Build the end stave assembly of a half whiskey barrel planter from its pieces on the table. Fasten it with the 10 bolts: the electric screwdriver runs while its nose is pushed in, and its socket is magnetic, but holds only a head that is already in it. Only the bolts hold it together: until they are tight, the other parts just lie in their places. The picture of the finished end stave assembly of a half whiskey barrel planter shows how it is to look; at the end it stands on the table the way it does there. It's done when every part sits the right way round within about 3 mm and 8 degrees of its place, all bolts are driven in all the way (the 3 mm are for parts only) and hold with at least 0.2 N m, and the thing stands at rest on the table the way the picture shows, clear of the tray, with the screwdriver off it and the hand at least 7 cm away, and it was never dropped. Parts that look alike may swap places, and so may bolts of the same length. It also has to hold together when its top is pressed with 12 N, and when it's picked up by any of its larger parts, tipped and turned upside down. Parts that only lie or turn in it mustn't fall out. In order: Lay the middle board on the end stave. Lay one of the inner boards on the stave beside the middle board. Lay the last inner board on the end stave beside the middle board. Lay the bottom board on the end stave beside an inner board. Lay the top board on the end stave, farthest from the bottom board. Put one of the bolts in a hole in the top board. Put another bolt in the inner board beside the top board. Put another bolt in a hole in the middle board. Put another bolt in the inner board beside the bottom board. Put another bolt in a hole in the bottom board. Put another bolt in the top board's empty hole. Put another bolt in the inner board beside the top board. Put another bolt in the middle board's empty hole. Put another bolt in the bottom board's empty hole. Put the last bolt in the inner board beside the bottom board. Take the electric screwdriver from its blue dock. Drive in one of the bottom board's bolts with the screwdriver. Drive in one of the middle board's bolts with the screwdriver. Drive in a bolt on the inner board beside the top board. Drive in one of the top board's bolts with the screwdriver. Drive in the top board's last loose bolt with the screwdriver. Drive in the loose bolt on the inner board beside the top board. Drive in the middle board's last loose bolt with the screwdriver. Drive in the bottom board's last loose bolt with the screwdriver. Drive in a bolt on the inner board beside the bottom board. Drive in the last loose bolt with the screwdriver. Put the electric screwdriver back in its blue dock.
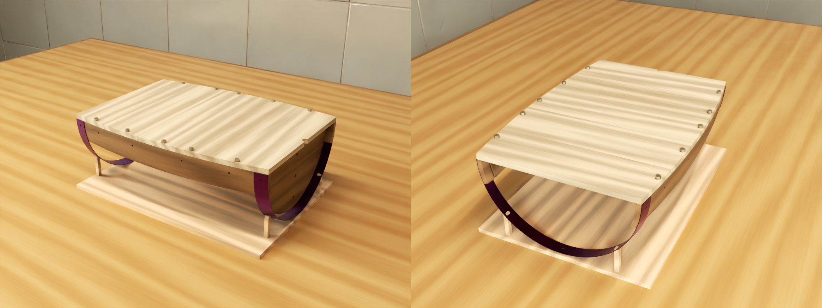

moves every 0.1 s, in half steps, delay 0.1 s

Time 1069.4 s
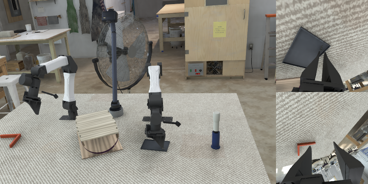C522 R330670610477586454541465416069 L510709562491597477521480404014

L501522506
L499522507504500500500
L497520506
L498514505504500500500
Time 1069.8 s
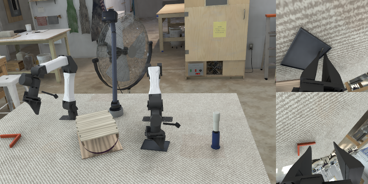C522 R330670610477586454541465416069 L510712562491597478521480404014

L500508504503498501497
hold
L498508501503500501497
hold
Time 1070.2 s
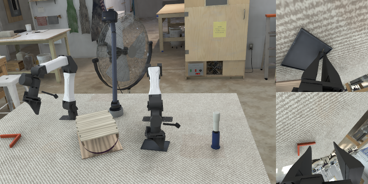C522 R330670610477586454541465416069 L511712563490597479522481404007

L499506498500500500497
hold
hold
L499506498500500500506
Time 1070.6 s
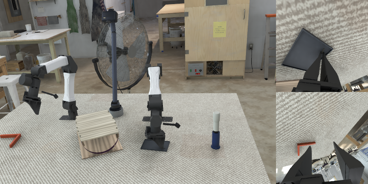C522 R330670610477586454541465416069 L511712563491597479522482404006

hold
L501506497
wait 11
L501504497
L501490497
L497476499500504500500
L490472515507516501500
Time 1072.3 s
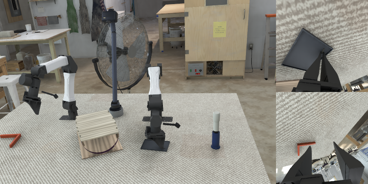C522 R330670610477586454541465416069 L510711563491597479522482404006

L483476532517530502500
L478490544524538503500
L476502545524538503500
L483516532517526502500
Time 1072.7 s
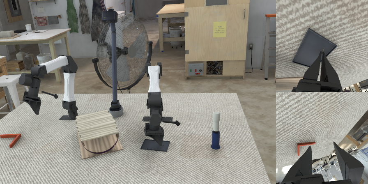C522 R330670610477586454541465416069 L508709569487599492506493400006

L491524516509514500500
L496524509504506500500
L497518506
L499508503
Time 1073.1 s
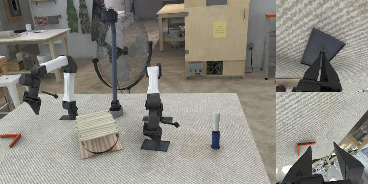C522 R330670610477586454541465416069 L507712572487599498497498400006

L501500502500500500514
L500500500500500500508
L498500501
hold
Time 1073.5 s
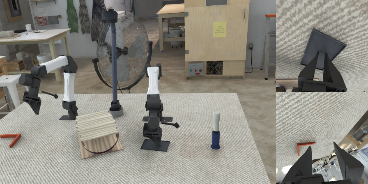C522 R330670610477586454541465416069 L507712572487599498497498400014

L500498500
L500488500499500498500
L497478499499500494500
L504484500503498471500
L508494502504498445500
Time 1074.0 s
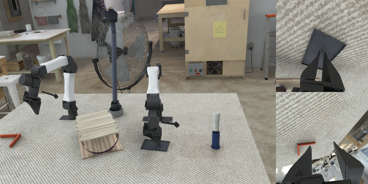C522 R330670610477586454541465416069 L507710572492600499498499400014

L508498502504498427500
L506494499498500424500
L502490495493502436500
L499490494490502453500
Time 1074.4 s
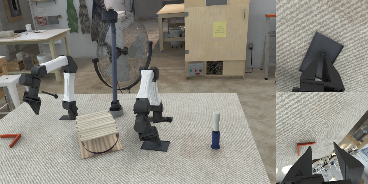C522 R330670610477586454541465416069 L508710573533594499498500400014

L497492495493502474500
hold
hold
hold
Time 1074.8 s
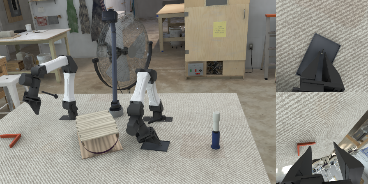C522 R330670610477586454541465416069 L508709572543590496497497400014

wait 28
L501500497499508498500
L502500499499520498500
L503500501499528498500
L503498501499528498500
L502500499499522498500
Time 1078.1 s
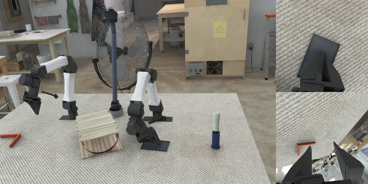C522 R330670610477586454541465416069 L508709572543590491486497401014

L501508502501512497500
L502514504
L501512502
L498514501502502499500
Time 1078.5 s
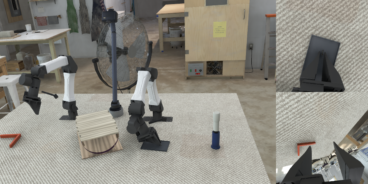C522 R330670610477586454541465416069 L508710572542590488479497402014

L499514503
L499512503503502501500
L499504503501500502500
L499504503501500502497
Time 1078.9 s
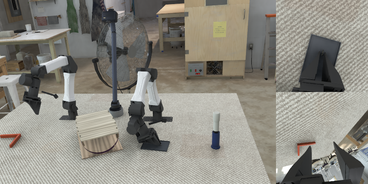C522 R330670610477586454541465416069 L508711572542590488479497402014

hold
L496504502501500502497
hold
L499504503501500502497
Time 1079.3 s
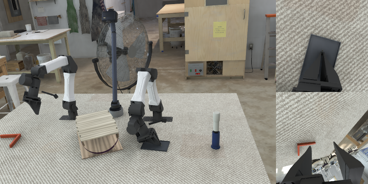C522 R330670610477586454541465416069 L508711572542590488479497402007

hold
hold
L499504503503500501506
hold
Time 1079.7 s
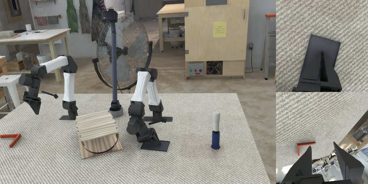C522 R330670610477586454541465416069 L508711572542590488479497402006

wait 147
L496496502501500502500
L496480500499500503500
L482460501493496508500
L454442500481492519500
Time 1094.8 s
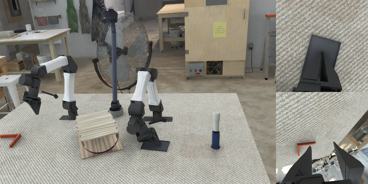C522 R330670610477586454541465416069 L507709572541590488480496402006

L422434503471488531500
L397430511467484543500
L384428522468482549500
L381426533470482555500
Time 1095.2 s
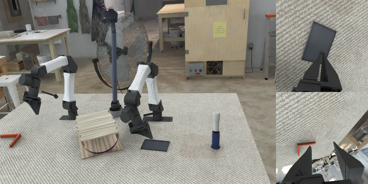C522 R330670610477586454541465416069 L492698574522594474491476403006

L381424541476484556500
L385424553481486558500
L386432562488488561500
L389450572491490564500
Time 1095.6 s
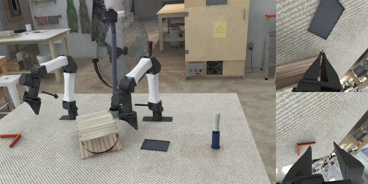C522 R330670610477586454541465416069 L472685582493593463510464407006

L391464580497492565500
L392474590504494566500
L398476596510498565500
L401474603515500565500
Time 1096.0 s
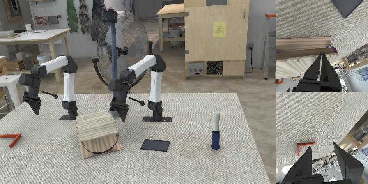C522 R330670610477586454541465416069 L453680596460584463527472408006

L413472604519502560500
L428474598521504552500
L445478584518506542500
L465486565514506531500
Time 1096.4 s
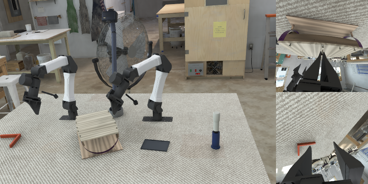C522 R330670610477586454541465416069 L440675613434570472531492405006

L478496544510504519500
L487508525507502512500
L491516514
L497520506
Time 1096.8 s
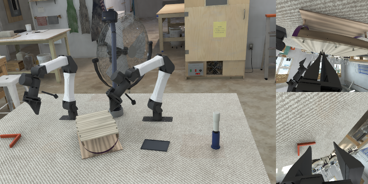C522 R330670610477586454541465416069 L437676618428565476530499405006

L497518504
hold
hold
hold
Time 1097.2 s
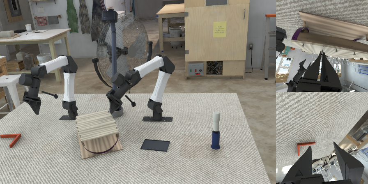C522 R330670610477586454541465416069 L437678618428565477530499405006

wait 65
L501500502
L504504498505500502500
L505508497511498503500
L505510497
L504514500
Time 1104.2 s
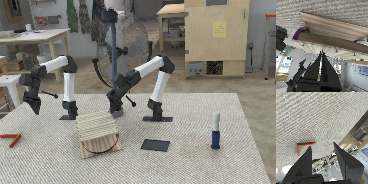C522 R330670610477586454541465416069 L438679618427565478531503405006

L504516503504500498500
L504518503503500496500
L498510501
L495506498
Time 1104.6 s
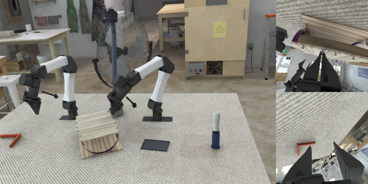C522 R330670610477586454541465416069 L438681618428566479531504405006

L495506498
L496506500
hold
L501506502503500496500
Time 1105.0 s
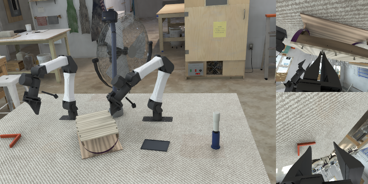C522 R330670610477586454541465416069 L437681618428566479531504405006

L515516508504500491500
L527524513507498487500
L527524513
hold
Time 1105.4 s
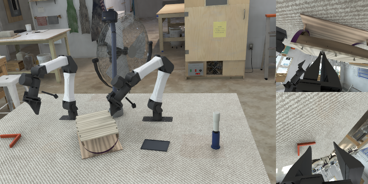C522 R330670610477586454541465416069 L438682618428566479531504405006

hold
hold
L527524513
hold
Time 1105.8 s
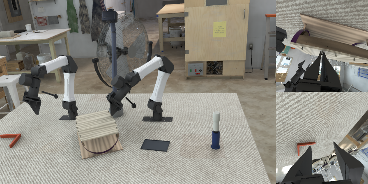C522 R330670610477586454541465416069 L438682618428566479531504405006

hold
hold
hold
hold
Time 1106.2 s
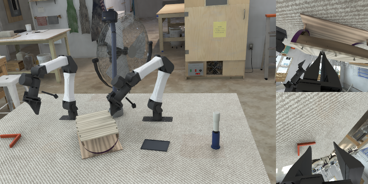C522 R330670610477586454541465416069 L438682618428566479531504405006

hold
hold
hold
hold
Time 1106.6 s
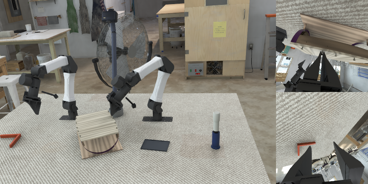C522 R330670610477586454541465416069 L438682618428566479531504405006

hold
hold
hold
hold
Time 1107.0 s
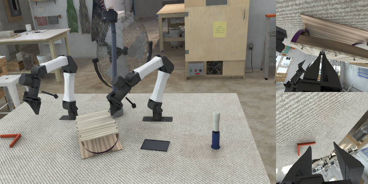C522 R330670610477586454541465416069 L438682618428566479531504405006

hold
hold
hold
hold
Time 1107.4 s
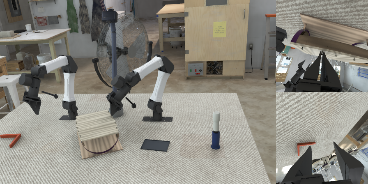C522 R330670610477586454541465416069 L438682618428566479531504405006

hold
hold
hold
hold
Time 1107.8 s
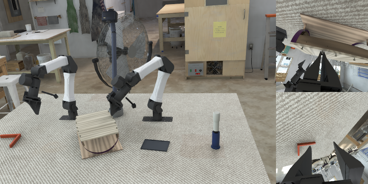C522 R330670610477586454541465416069 L438682618428566479531504405006

hold
hold
hold
hold
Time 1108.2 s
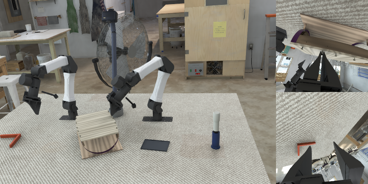C522 R330670610477586454541465416069 L438682618428566479531504405006

hold
hold
hold
hold
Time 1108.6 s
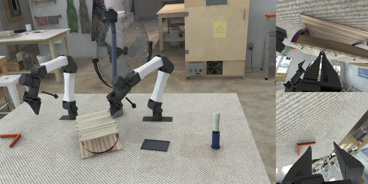C522 R330670610477586454541465416069 L438682618428566479531504405006

hold
L525522512505500488515
L514510509503500494508
L505500504499500498500
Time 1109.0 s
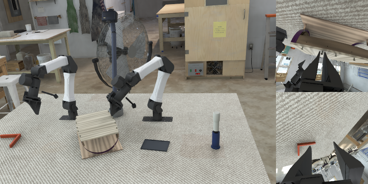C522 R330670610477586454541465416069 L438682618428566480531504405021

L501496502500500500497
hold
L501498502500500500497
hold
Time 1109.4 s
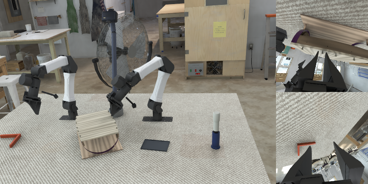C522 R330670610477586454541465416069 L438681618428566479531504405018

L501498502500500500496
hold
hold
hold
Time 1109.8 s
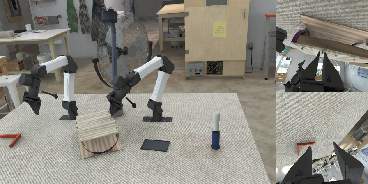C522 R330670610477586454541465416069 L438681618428566479531504405014

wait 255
L503496501
L508488502
L513478500498500501504
L518466490496496502500
L522466470495486503507
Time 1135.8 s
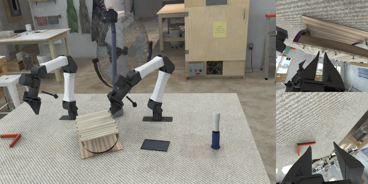C522 R330670610477586454541465416069 L440679618428566478531503405018

L527482433496472505500
L537500400494458506508
L548504379492450507500
L559504373490446507507
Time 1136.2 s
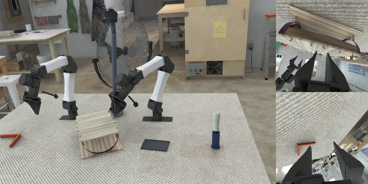C522 R330670610477586454541465416069 L445677604432563462550501414031

L572504377489446506500
L586504381489446506508
L596502387489446506500
L602498390489446506507
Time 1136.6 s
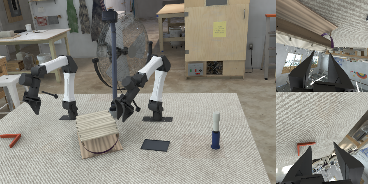C522 R330670610477586454541465416069 L459677583446557438575498434046

L609496398489446506500
L615498406488448504507
L623504415488448504500
L628508426488448504500
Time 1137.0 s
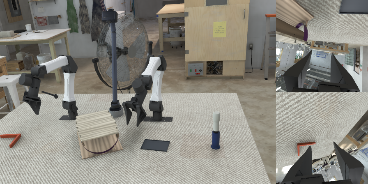C522 R330670610477586454541465416069 L478676566467551421591497460060

L635510438488448504500
L639512450488448502500
L640514461489450501500
L643518470489450501505
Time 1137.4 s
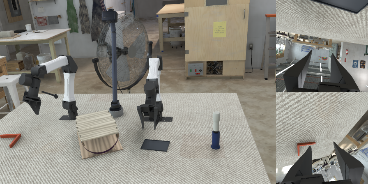C522 R330670610477586454541465416069 L501678556492544411599496489060

L644518481489450501500
L646518492488450499497
L647516502488450499500
L644514513488452499500
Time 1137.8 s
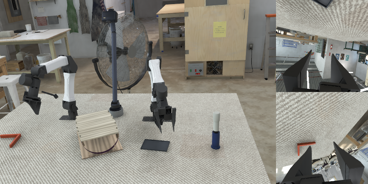C522 R330670610477586454541465416069 L526680554518538409598496518062

L641514526488452499500
L640514536487452498500
L637516547487450498500
L630516555489452497500
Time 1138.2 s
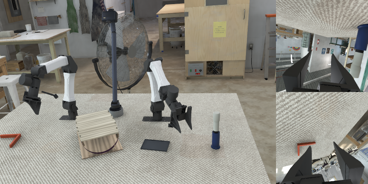C522 R330670610477586454541465416069 L549682559544531415589498545062

L624516560489454497500
L613514562490458499500
L593512554492464498500
L572506536495474498500
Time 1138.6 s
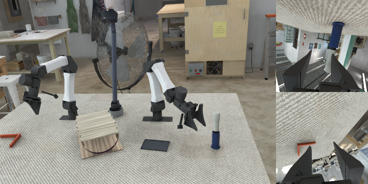C522 R330670610477586454541465416069 L569684568564525427575499566062

L555498509495484498500
L544494490496492497500
L536490478
L529492478
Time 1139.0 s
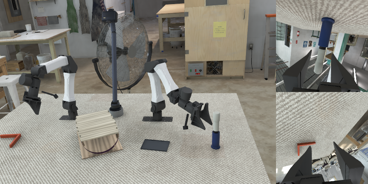C522 R330670610477586454541465416069 L577684568569523431571500571062

hold
L509496491
hold
hold
hold
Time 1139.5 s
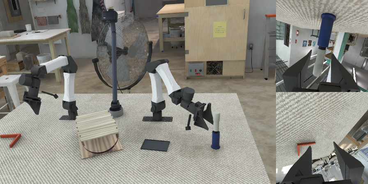C522 R330670610477586454541465416069 L579683566569522431570500571062

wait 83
L507498492
L514496483
L522498474
L532500467
